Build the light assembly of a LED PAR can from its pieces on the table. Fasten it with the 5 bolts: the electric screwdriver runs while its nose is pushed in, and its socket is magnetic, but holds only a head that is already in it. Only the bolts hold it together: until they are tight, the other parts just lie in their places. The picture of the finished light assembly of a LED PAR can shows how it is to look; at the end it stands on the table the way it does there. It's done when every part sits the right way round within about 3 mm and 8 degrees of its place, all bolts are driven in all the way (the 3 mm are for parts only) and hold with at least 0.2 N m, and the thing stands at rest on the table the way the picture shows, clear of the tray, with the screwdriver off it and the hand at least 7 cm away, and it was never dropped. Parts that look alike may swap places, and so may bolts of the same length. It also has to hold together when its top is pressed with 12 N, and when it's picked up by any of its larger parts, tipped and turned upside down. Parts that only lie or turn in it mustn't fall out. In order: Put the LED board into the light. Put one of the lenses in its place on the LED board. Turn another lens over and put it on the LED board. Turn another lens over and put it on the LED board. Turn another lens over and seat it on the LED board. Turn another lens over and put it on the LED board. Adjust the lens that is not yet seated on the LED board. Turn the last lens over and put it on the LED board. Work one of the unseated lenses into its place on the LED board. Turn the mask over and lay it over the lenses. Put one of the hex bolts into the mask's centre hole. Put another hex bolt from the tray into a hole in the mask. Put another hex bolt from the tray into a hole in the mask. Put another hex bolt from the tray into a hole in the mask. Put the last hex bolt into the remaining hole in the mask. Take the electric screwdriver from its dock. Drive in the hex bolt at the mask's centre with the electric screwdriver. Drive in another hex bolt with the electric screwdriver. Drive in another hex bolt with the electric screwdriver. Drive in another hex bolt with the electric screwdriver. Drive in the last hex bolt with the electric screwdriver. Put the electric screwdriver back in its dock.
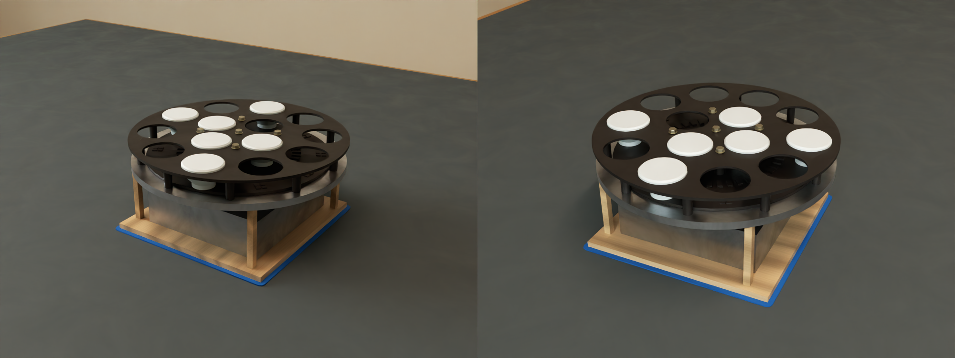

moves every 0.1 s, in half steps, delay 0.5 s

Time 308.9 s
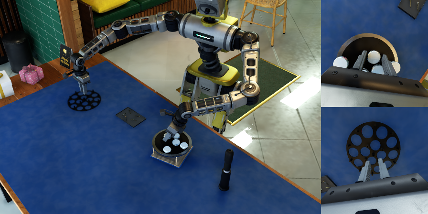C540 R388804653500600500432500573023e442725694 L507798557461591517540500591044e599734559

L500498498
L500498498500496500500
L500498500500488500500
L500500502500484500500
L500500502500482500500
L500500502500480500500
L501498502500480500500
L501500502500486500500
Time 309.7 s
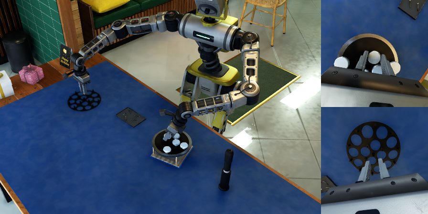C540 R388804653500600500432500573023e442725694 L507798556461591516540500592036e598734559

L502504500
L500504500
L500502502
hold
hold
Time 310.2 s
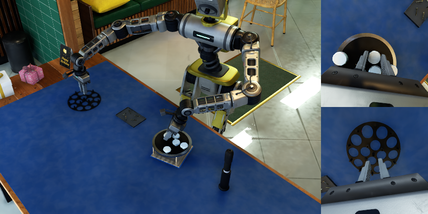C540 R388804653500600500432500573023e442725694 L507797557459590510523500597036e600734559

L499502498
hold
L500500498
L502500499
hold
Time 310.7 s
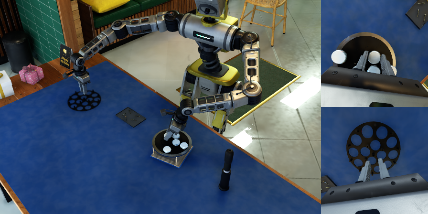C540 R388804653500600500432500573023e442725694 L507798557458590509521500598036e601734559

L500502500500500498514
L500502500500500498508
hold
hold
hold
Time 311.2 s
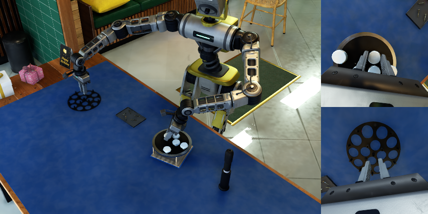C540 R388804653500600500432500573023e442725694 L507798557458590509521500598036e601734559

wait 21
L500498500
L500498500500500500489
hold
hold
hold
hold
L500498500
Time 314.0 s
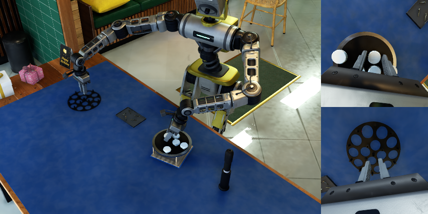C540 R388804653500600500432500573023e442725694 L507798557459591509521500598044e600734559

L500496502500504500500
L500496502500518502500
L500500502500530502500
L499500504500534500500
L499500504500534500500
L500500502500536500500
L500502502500530500500
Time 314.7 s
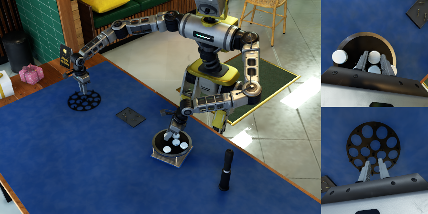C540 R388804653500600500432500573023e442725694 L507798557459591509522500598036e600734559

L500504502500516500500
hold
L500504500
hold
hold
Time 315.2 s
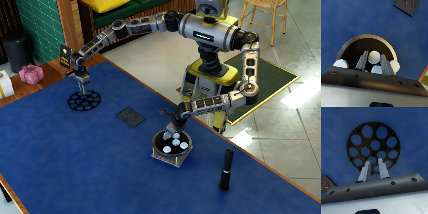C540 R388804653500600500432500573023e442725694 L507798558463591521550500587036e597734559

hold
L500502498
hold
hold
hold
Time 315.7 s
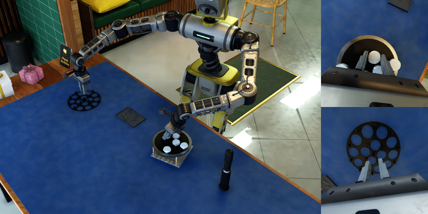C540 R388804653500600500432500573023e442725694 L507798558465591524556500583036e596735560

hold
L500502500498500500508
hold
hold
hold
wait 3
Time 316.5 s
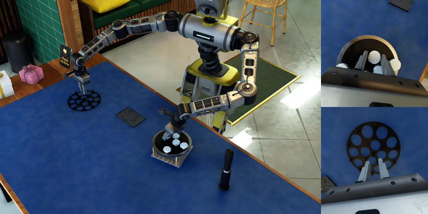C540 R388804653500600500432500573023e442725694 L507798558465591523556501583044e596735560

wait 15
L500498500
L502498500500500500489
hold
hold
hold
hold
L500498500
L500498500500498500500
L498498500502492500500
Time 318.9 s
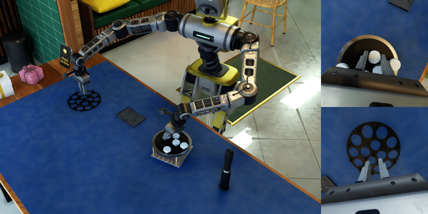C540 R388804653500600500432500573023e442725694 L507798558465591523556501583036e596734560

L499498498502484500500
L499500498500482500500
L500500498500482500500e507490496
L499500498500480500500
L499498498500482500500
L498502500500490500500
L498504500
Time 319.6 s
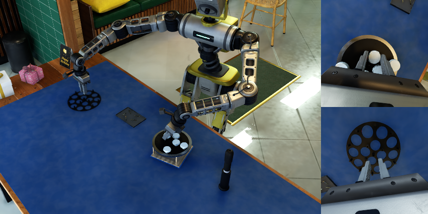C540 R388804653500600500432500573023e442725694 L507798558464591521551500586036e597734560

hold
hold
hold
L500500498
hold
